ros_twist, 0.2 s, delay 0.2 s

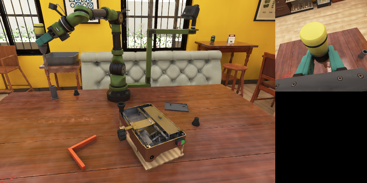R 268 -331 429, -3 -85 -52, -100 4 0, 37. Camera 1075 -5 535, -90 12 -42, 13 99 1

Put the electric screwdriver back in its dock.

twist: {linear: {x: -0.182, y: -0.128, z: -0.059}, angular: {x: 0.02, y: 0.00, z: -0.32}}
gripper: {position: 0.027}
